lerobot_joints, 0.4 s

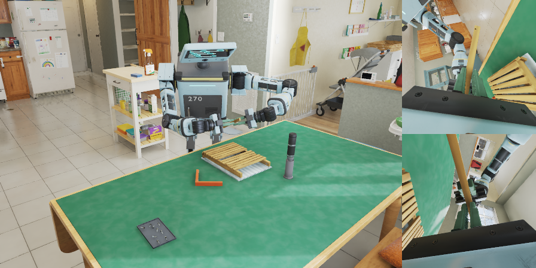R joints 76 -7 -38 66 -71 76 -13, 478 178 189, -42 91 -1, -46 -20 87, 7. L joints 115 72 -103 109 -17 55 146, 428 201 169, -10 -95 -29, 45 22 -86, 14. Torso joints 369. Base. Camera 2194 65 804, -93 -3 -37, -4 100 0
{"right_j1.pos": 76.2, "right_j2.pos": -6.9, "right_j3.pos": -38.2, "right_j4.pos": 65.6, "right_j5.pos": -70.8, "right_j6.pos": 76.4, "right_j7.pos": -13.1, "right_grip.pos": 6, "left_j1.pos": 114.7, "left_j2.pos": 71.7, "left_j3.pos": -103.3, "left_j4.pos": 109.0, "left_j5.pos": -17.0, "left_j6.pos": 55.0, "left_j7.pos": 146.0, "left_grip.pos": 13, "t1.pos": 368.9, "forward.pos": 0.0, "left.pos": 0.0, "turn_left.pos": 0.0}

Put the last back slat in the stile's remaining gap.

{"right_j1.pos": 76.2, "right_j2.pos": -6.9, "right_j3.pos": -38.2, "right_j4.pos": 65.6, "right_j5.pos": -70.8, "right_j6.pos": 76.4, "right_j7.pos": -13.1, "right_grip.pos": 8, "left_j1.pos": 114.7, "left_j2.pos": 71.6, "left_j3.pos": -103.3, "left_j4.pos": 109.0, "left_j5.pos": -16.9, "left_j6.pos": 55.0, "left_j7.pos": 146.0, "left_grip.pos": 0, "t1.pos": 368.9, "forward.pos": -2.9, "left.pos": -1.7, "turn_left.pos": 11.9}
